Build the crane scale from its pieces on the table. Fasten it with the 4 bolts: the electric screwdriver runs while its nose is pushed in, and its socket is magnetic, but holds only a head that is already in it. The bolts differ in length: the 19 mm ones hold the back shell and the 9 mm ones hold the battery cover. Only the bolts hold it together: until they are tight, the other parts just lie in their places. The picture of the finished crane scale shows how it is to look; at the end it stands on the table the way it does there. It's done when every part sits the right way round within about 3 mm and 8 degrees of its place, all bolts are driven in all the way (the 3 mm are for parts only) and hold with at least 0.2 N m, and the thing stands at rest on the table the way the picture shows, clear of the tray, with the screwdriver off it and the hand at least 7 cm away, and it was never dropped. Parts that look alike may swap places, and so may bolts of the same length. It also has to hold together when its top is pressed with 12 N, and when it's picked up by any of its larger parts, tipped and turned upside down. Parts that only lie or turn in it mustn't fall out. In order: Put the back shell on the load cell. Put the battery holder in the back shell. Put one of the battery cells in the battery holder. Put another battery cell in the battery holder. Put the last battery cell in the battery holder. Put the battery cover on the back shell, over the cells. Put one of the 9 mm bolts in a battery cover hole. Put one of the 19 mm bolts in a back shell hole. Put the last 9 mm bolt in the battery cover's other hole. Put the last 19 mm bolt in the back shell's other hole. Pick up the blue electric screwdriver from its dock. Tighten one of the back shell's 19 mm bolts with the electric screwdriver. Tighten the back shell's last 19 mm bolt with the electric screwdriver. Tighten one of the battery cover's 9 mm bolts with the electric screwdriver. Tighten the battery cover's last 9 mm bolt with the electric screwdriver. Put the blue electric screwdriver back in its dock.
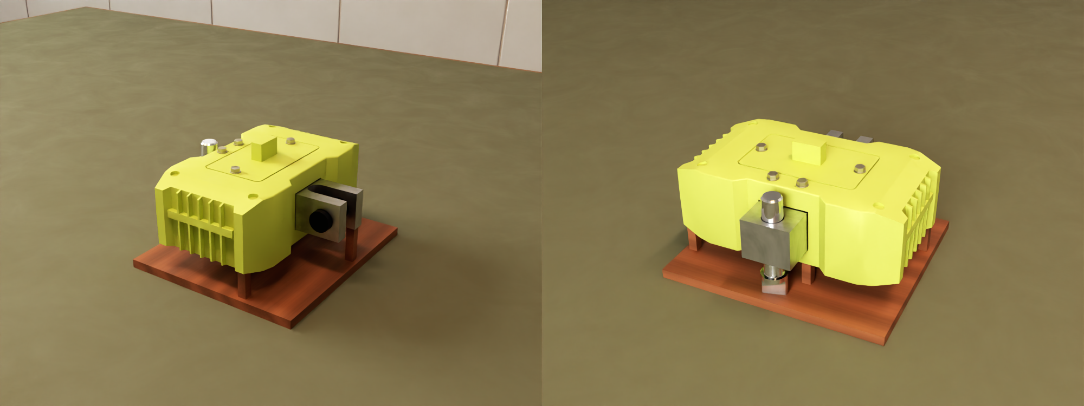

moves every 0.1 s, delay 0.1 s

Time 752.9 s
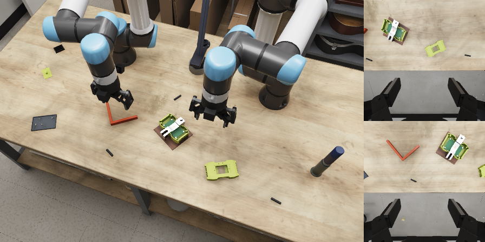C559 R438717404500600500594500467085 L522705379500600500594500466085

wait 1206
R500500500500500500483
R497501503 L500505500500502500500
R493504509500498500500 L501512499500505500500
R486508519500496500500 L503524498500510500500
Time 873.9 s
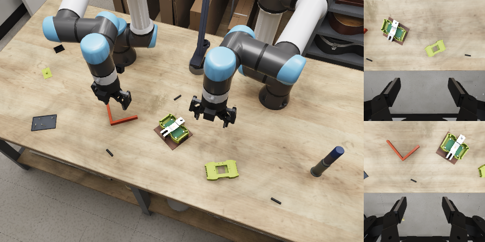C559 R437718405500600500594500467068 L522707379500600500593500464085

R478513529500495500500 L505537497500515500500
R472516537500494500500 L506546495500519500500
R470517540500493500500 L506550494500521500500
R469516541500493501500 L506552494499522500500
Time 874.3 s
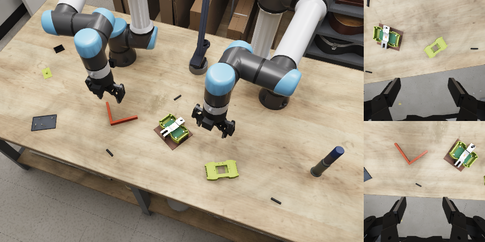C559 R427724418501600500597499475068 L524723377500600501582500443085

R467516542500493501500 L506554495499522500500
R468516541500493501500 L506554496499522501500
R468517540501493501500 L507556496499522501500
R468517540501493501500 L507556496499522500500
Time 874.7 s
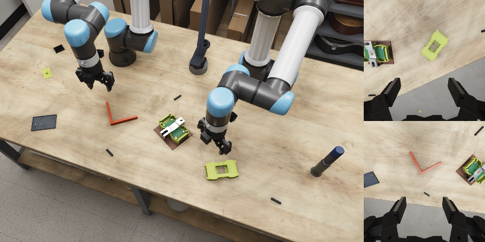C559 R414731436501600499599499486068 L527747375500600501559501419085

R469517540501493501500 L506554495499522500500
R470517540501493501500 L505552494499522500500
R468519542501493501500 L506554493499522500500
R467520542500493501500 L506552494499519501500
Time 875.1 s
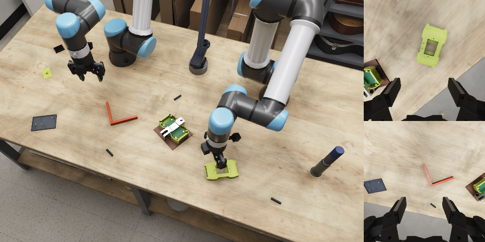C559 R400739454501600499600499496068 L529770372500600501529501404085

R468519540501493501500 L504545496499514501500
R469518540501492501500 L502536499499508500500
R469518540501492501500 L501525500
R468518541501493501500 L501514500
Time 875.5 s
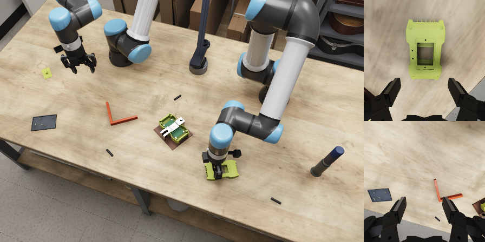C559 R387747472500600499600500508068 L531788371500600501512501401085

R467517541501493500500
R466516542501493500500
R467516542501493501500 L500500500
R467517542501493501500
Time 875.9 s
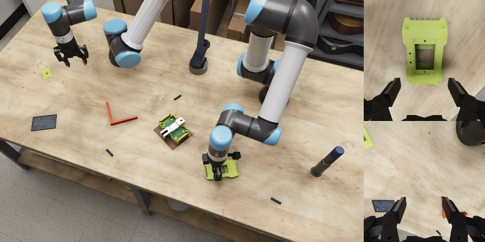C559 R372755490501600499598499519068 L531790371500600500512500401085

R468517540501493501500
R469517540501493501500
R469517541501493501500
R468518543501493501500
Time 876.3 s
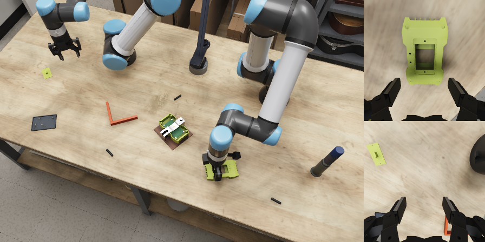C559 R359763507500600499596500529068 L531791371500600500512500401085

R467518542501493501500
R467518542502493501500
R467517542502493501500
R467517543501493501500
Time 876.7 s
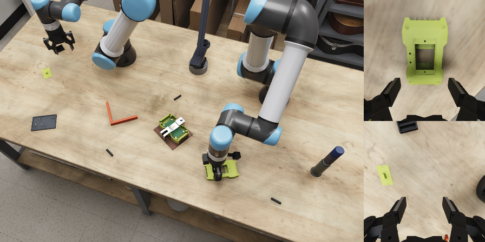C559 R345771526500600499592500540068 L531791371500600500512500401085

R468518541501493501500
R467518542501492501500
R467518542501492501500
R471520537501494501500
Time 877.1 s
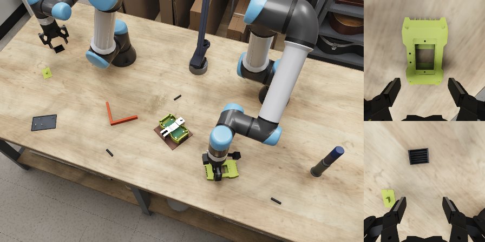C559 R332779544501600499587500550068 L531791371500600500512500401085

R476525530501495501500
R484524519501497501500
R492521509
R496513503
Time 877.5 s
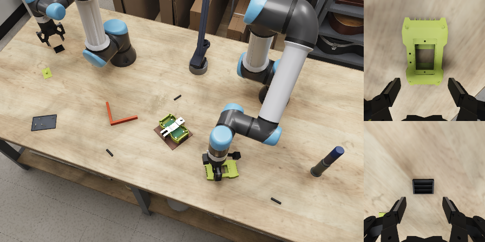C559 R323789555501600500583499555068 L531791371500600500512500401085

R498505500
R499501500500500501500
hold
hold
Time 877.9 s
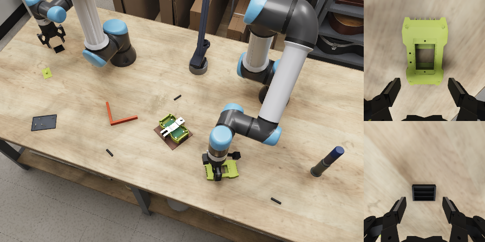C559 R323791555500600500583500555068 L531791371500600500512500401085

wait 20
L500501500
L500505500
L500510500
L500514500
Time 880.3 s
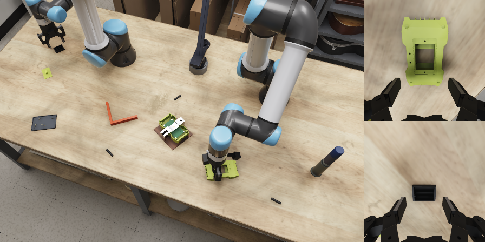C559 R323791555500600500583500555068 L531792371500600500512500401085

L500515500
L500514500
L500510500
L500505499
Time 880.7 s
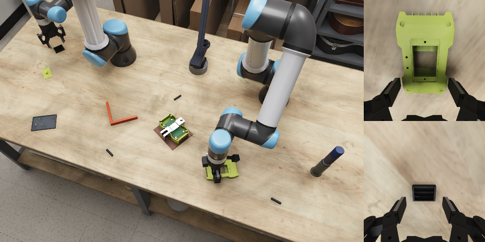C559 R323791555500600500583500555068 L531798371500600500512500401085

L500501500500500500485
hold
hold
hold
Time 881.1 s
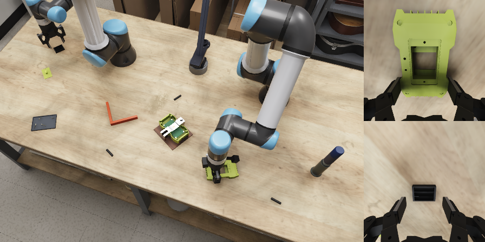C559 R323791555500600500583500555068 L531799371500600500512500401079

hold
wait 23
L500495500
L500488500500501500500
L499476500500504500500
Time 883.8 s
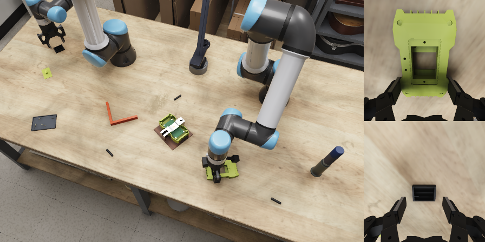C559 R323791555500600500583500555068 L531797371500600500512500401079

L497468502500508499500
L491471510500511499500
L483479521500512499500
L475484529500514499500
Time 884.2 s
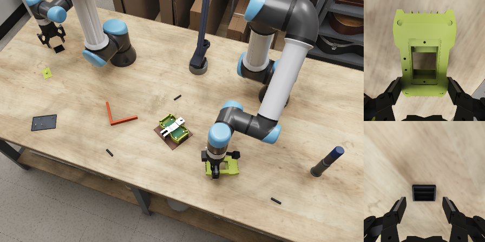C559 R323791555500600500583500555068 L528786374501600500499500400079

L470486535500516499500
L469488537500517499500
L468489537500517499500
L467490536500517499500
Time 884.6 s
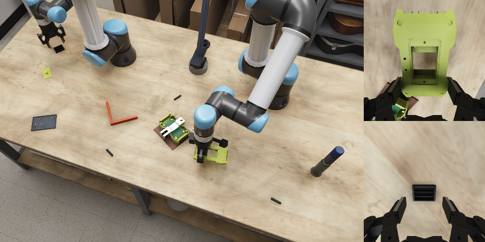C559 R323791555500600500583500555068 L515780390503600498475499403079

L467491535500517499500
L466493536500517499500
L468495536500517499500
L468496537500517499500
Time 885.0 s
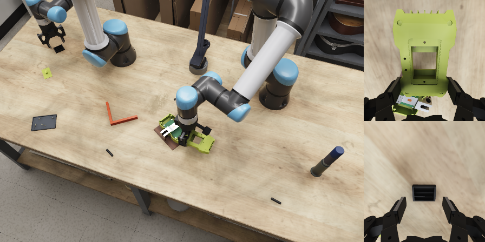C559 R323791555500600500583500555068 L501776405504600497451499413079

L468498537500517499500
L468499538501517499500
L471501536501515500500
L477508528500511500500
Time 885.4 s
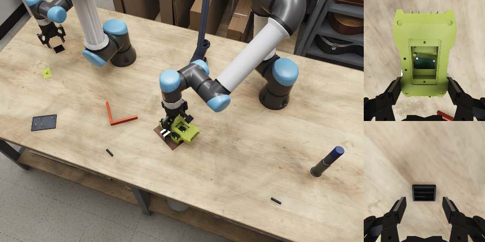C559 R323791555500600500583500555068 L487775422505600495430500428079

L485517517500506500500
L492519508
L497515504500501501500
L499508501
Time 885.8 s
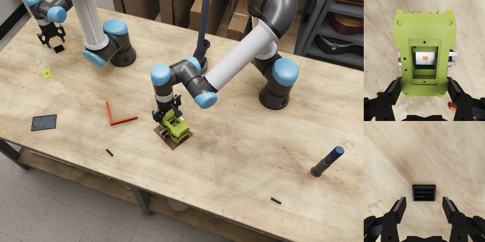C559 R323791555500600500583500555068 L482782429505600495425501434079

L500503500
hold
hold
hold
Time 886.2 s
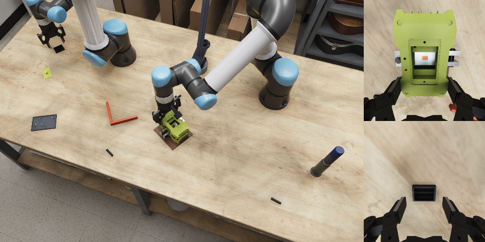C559 R323791555500600500583500555068 L482783429505600495424500435079

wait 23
L499502500
L499505500500499500500
L499505500
L499504500
